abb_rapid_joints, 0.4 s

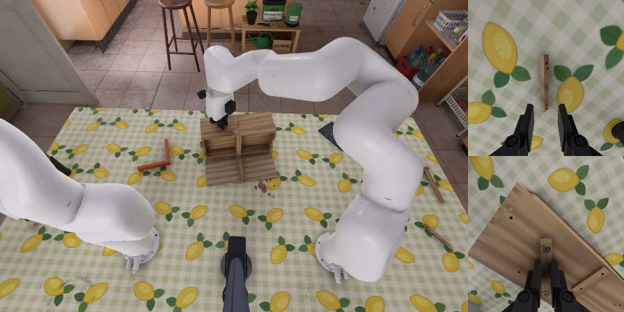R joints 47 23 -3 94 1 63 -9, 474 71 181, 0 -1 -100, 79 -61 0, 12. L joints -3 -4 -74 148 -7 34 56, 144 695 71, 0 0 -100, 79 61 0, 30. Camera -89 3 796, 55 2 -83, 4 -100 0
T_ROB_R: MoveAbsJ [46.6,23.1,-2.9,94.3,1.2,63.2,-8.8], vmax, fine, tool0;
T_ROB_R: g_MoveTo 11.6;
T_ROB_L: MoveAbsJ [-3.4,-4.2,-74.2,147.9,-7.3,33.6,56.5], vmax, fine, tool0;
T_ROB_L: g_MoveTo 30.5;

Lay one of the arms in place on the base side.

T_ROB_R: MoveAbsJ [46.6,22.9,-2.9,94.9,1.2,62.8,-8.8], vmax, fine, tool0;
T_ROB_R: g_MoveTo 21.8;
